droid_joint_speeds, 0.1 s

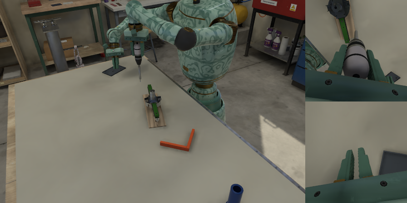R joints 77 64 -79 100 -103 66 -33, 529 -273 79, 20 45 -87, 71 -67 -18, 10. L joints 110 22 -78 92 -131 134 71, 500 78 299, 1 1 -100, 74 -67 0, 36. Torso joints 255. Base. Camera 908 1126 779, -34 -75 -57, -90 44 -5

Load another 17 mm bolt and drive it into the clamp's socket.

[0.08, 0.14, -0.18, -0.02, -0.82, 0.25, 0.87, 0.91, -0.12, 0.65, -0.03, 0.54, 0.14, -0.21, -0.53, 0.99, 0.000, 0.000, 0.000, 0.00]
